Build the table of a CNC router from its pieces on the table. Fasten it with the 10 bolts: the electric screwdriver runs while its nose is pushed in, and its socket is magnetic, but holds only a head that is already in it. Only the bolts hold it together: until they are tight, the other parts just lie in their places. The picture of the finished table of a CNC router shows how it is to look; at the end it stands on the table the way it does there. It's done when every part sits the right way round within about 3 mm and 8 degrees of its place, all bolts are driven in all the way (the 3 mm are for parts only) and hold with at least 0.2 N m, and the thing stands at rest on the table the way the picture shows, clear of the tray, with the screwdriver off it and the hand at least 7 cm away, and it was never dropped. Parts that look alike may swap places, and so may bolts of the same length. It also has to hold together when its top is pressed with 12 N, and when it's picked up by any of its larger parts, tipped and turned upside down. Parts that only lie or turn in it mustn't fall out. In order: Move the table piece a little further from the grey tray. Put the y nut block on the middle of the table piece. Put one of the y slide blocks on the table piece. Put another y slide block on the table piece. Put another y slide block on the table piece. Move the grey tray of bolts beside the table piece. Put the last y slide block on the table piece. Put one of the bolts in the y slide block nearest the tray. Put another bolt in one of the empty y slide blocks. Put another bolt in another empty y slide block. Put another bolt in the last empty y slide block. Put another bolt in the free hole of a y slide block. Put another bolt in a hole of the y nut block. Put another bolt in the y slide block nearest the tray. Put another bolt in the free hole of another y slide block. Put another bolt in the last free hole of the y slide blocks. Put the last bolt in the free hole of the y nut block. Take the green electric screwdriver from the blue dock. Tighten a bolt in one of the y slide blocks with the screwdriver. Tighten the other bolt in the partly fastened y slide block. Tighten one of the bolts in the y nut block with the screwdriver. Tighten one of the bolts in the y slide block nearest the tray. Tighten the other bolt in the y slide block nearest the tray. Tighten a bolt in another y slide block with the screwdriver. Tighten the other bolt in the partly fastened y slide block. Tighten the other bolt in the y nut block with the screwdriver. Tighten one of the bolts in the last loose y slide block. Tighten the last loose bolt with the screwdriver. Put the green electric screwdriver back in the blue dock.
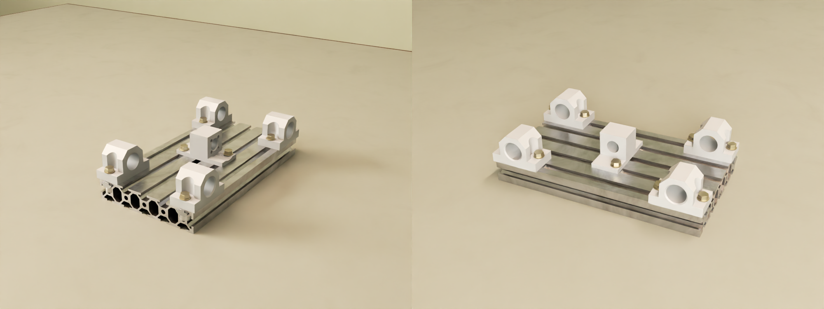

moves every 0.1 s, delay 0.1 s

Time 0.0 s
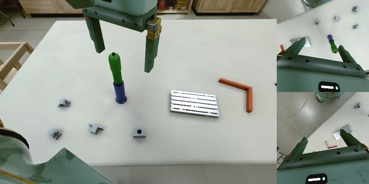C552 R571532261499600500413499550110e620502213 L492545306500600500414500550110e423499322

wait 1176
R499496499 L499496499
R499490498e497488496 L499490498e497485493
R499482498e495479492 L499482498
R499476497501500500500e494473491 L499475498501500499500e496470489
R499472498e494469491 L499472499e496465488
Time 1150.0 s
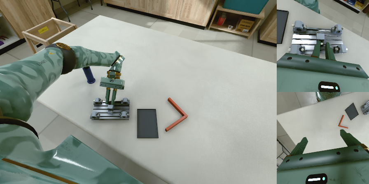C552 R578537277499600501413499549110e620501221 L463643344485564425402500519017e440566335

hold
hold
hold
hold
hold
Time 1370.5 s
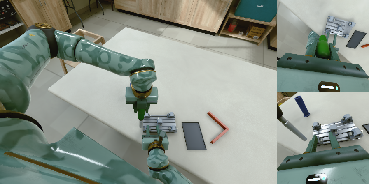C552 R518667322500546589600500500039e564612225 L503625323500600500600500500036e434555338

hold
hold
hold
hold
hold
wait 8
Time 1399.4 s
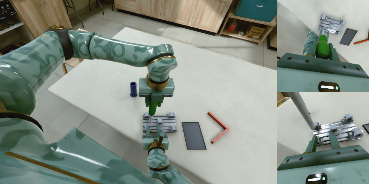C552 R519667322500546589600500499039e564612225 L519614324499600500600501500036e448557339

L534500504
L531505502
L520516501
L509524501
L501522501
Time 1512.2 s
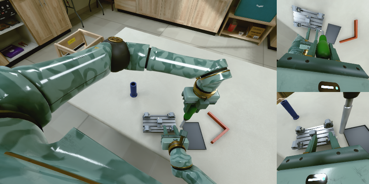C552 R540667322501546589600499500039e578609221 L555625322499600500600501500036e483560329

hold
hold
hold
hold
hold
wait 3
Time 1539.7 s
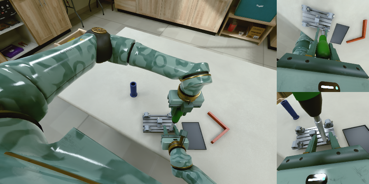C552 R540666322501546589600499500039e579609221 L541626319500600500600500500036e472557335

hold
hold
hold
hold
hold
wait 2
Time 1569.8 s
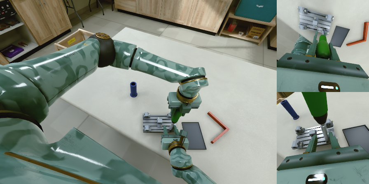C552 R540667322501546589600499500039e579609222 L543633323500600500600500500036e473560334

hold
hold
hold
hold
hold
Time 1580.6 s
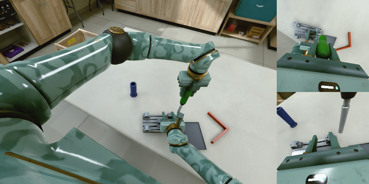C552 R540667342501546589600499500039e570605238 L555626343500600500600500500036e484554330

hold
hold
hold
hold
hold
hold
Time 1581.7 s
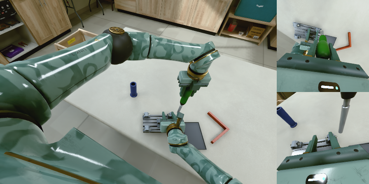C552 R540667342501546589600499500039e570605238 L555625343500600500600500500036e484554330

hold
hold
hold
hold
hold
hold
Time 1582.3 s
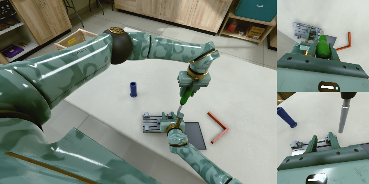C552 R540667342501546589600499500039e570605238 L555625343500600500600500500036e484554330

hold
hold
hold
hold
hold
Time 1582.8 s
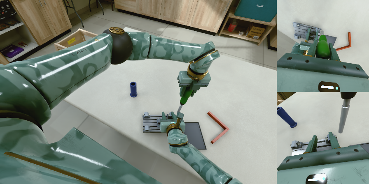C552 R540667342501546589600499500039e570605238 L555625343500600500600500500036e484554330

hold
hold
hold
hold
hold
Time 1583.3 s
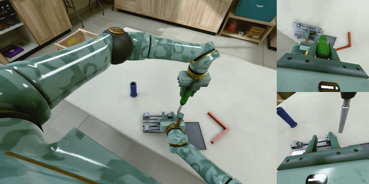C552 R540667342501546589600499500039e570605238 L555625343500600500600500500036e484554330

hold
hold
hold
hold
hold
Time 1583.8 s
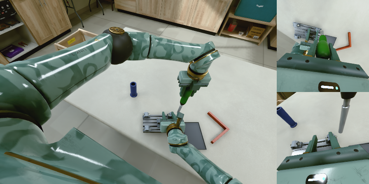C552 R540667342501546589600499500039e570605238 L555625343500600500600500500036e484554330

hold
hold
hold
hold
hold
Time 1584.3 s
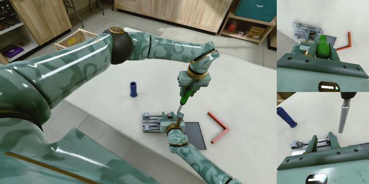C552 R540667342501546589600499500039e570605238 L555625343500600500600500500036e484554330

hold
hold
hold
hold
hold
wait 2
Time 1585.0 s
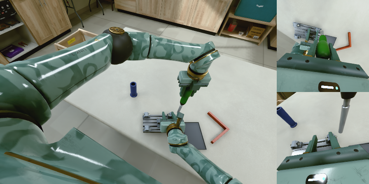C552 R540667342501546589600499500039e570605238 L555625343500600500600500500036e484554330

hold
hold
hold
hold
hold
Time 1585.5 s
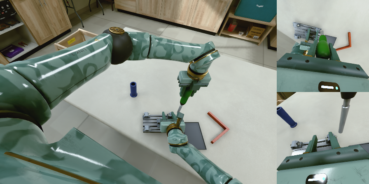C552 R540667342501546589600499500039e570605238 L555625343500600500600500500036e484554330

hold
hold
hold
hold
hold
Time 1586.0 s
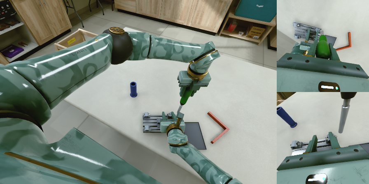C552 R540667342501546589600499500039e570605238 L555625343500600500600500500036e484554330

hold
hold
hold
hold
hold
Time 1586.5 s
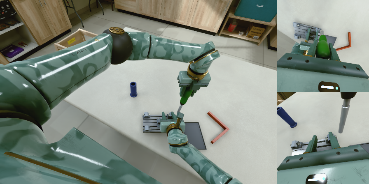C552 R540667342501546589600499500039e570605238 L555625343500600500600500500036e484554330

hold
hold
hold
hold
hold
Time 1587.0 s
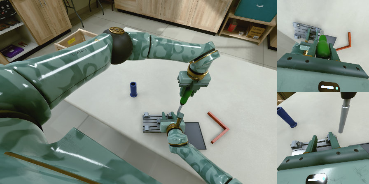C552 R540667342501546589600499500039e570605238 L555625343500600500600500500036e484554330

hold
hold
hold
hold
hold
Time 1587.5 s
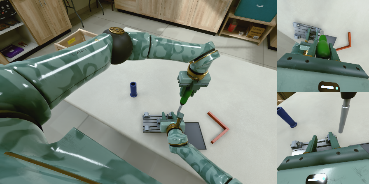C552 R540667342501546589600499500039e570605238 L555625343500600500600500500036e484554330

hold
hold
hold
hold
hold
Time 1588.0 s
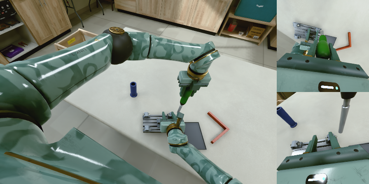C552 R540667342501546589600499500039e570605238 L555625343500600500600500500036e484554330

hold
hold
hold
hold
hold
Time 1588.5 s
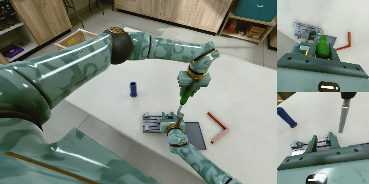C552 R540667342501546589600499500039e570605238 L555625343500600500600500500036e484554330

hold
hold
hold
hold
hold
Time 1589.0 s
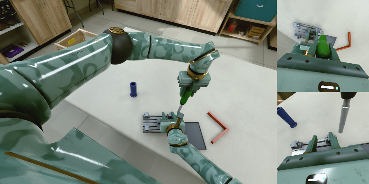C552 R540667342501546589600499500039e570605238 L555625343500600500600500500036e484554330

hold
hold
hold
hold
hold
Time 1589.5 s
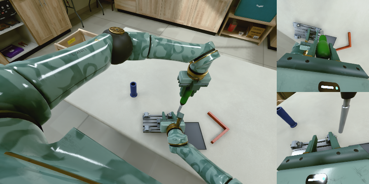C552 R540667342501546589600499500039e570605238 L555625343500600500600500500036e484554330

hold
hold
hold
hold
hold
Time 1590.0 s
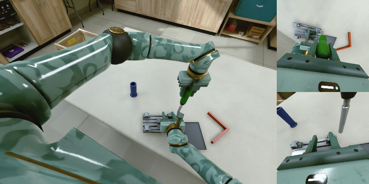C552 R540667342501546589600499500039e570605238 L555625343500600500600500500036e484554330

hold
hold
hold
hold
hold
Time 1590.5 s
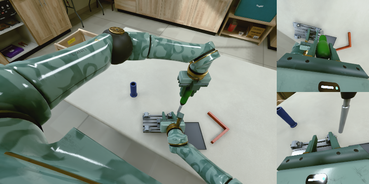C552 R540667342501546589600499500039e570605238 L555625343500600500600500500036e484554330

hold
hold
hold
hold
hold
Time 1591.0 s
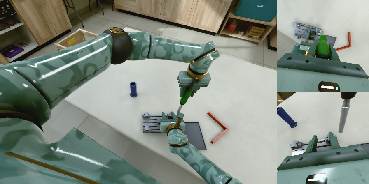C552 R540667342501546589600499500039e570605238 L555625343500600500600500500036e484554330

hold
hold
hold
hold
hold
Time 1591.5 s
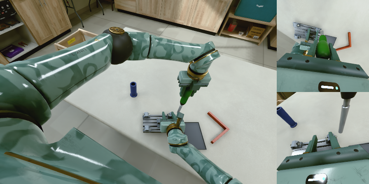C552 R540667342501546589600499500039e570605238 L555625343500600500600500500036e484554330

hold
hold
hold
hold
hold
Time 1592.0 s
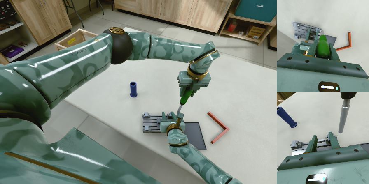C552 R540667342501546589600499500039e570605238 L555625343500600500600500500036e484554330

hold
hold
hold
hold
hold
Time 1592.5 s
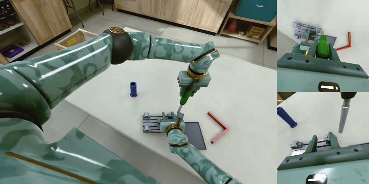C552 R540667342501546589600499500039e570605238 L555625343500600500600500500036e484554330

hold
hold
hold
hold
hold
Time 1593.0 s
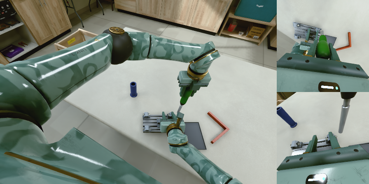C552 R540667342501546589600499500039e570605238 L555625343500600500600500500036e484554330

hold
hold
hold
hold
hold
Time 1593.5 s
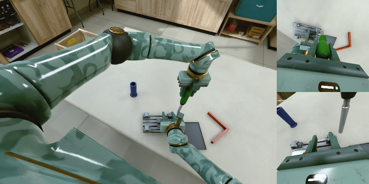C552 R540667342501546589600499500039e570605238 L555625343500600500600500500036e484554330

hold
hold
hold
hold
hold
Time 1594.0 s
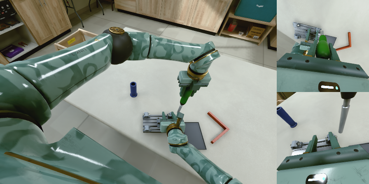C552 R540667342501546589600499500039e570605238 L555625343500600500600500500036e484554330

hold
hold
hold
hold
hold
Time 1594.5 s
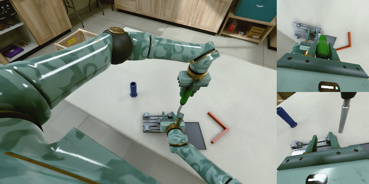C552 R540667342501546589600499500039e570605238 L555625343500600500600500500036e484554330

hold
hold
hold
hold
hold
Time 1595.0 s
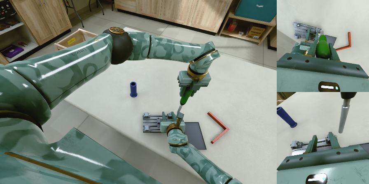C552 R540667342501546589600499500039e570605238 L555625343500600500600500500036e484554330

hold
hold
hold
hold
hold
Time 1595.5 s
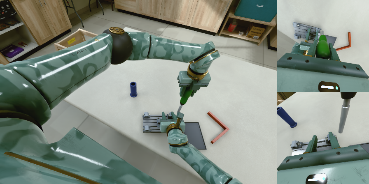C552 R540667342501546589600499500039e570605238 L555625343500600500600500500036e484554330

hold
hold
hold
hold
hold
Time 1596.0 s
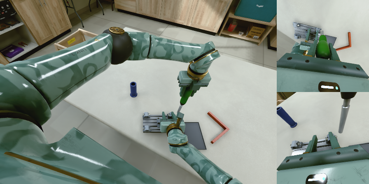C552 R540667342501546589600499500039e570605238 L555625343500600500600500500036e484554330

hold
hold
hold
hold
hold
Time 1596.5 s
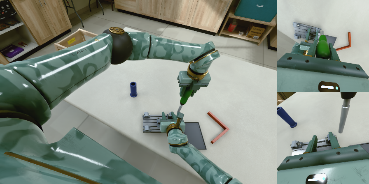C552 R540667342501546589600499500039e570605238 L555625343500600500600500500036e484554330

hold
hold
hold
hold
hold
